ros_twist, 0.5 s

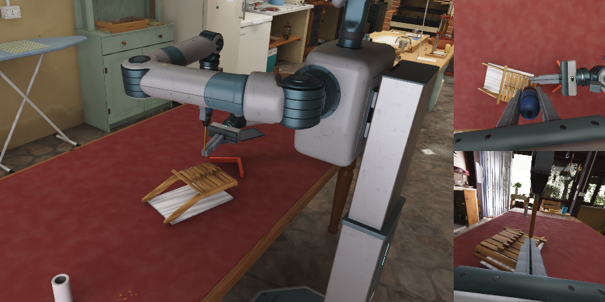R 522 -22 890, -8 97 -21, 100 8 -1, 2. L 520 -12 1046, 1 1 -100, 13 -99 0, 36. Camera -262 1065 1594, 48 -75 -46, -82 -56 6

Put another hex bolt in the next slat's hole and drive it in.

right_twist: {linear: {x: -0.001, y: -0.007, z: 0.003}, angular: {x: -0.40, y: -0.05, z: 0.00}}
right_gripper: {position: 0.000}
left_twist: {linear: {x: 0.000, y: 0.001, z: -0.002}, angular: {x: -0.01, y: 0.01, z: -0.26}}
left_gripper: {position: 0.000}
